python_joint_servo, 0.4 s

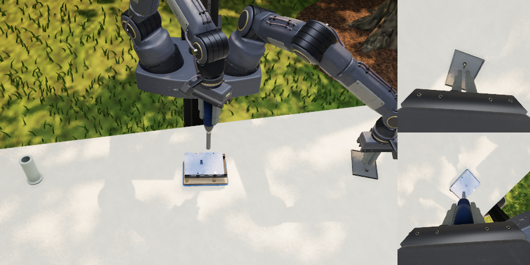R joints -47 47 -19 81 -3 65 69, 465 49 240, -1 0 -100, -58 -82 0, 32. L joints 13 66 -66 72 47 59 113, 416 567 34, -9 -1 -100, 6 -100 0, 7. Torso joints 528. Base. Camera 1233 56 920, -72 -3 -69, -5 100 0
right.servo_j([-0.816, 0.819, -0.328, 1.411, -0.056, 1.129, 1.209])
right.gripper.move(0.032)
left.servo_j([0.231, 1.146, -1.145, 1.249, 0.824, 1.038, 1.975])
left.gripper.move(0.007)
torso.move(0.528)
base.move(0.000, 0.000, 0.000)

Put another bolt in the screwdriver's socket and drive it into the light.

right.servo_j([-0.816, 0.818, -0.328, 1.410, -0.056, 1.131, 1.209])
right.gripper.move(0.000)
left.servo_j([0.235, 1.153, -1.126, 1.238, 0.809, 1.022, 1.908])
left.gripper.move(0.009)
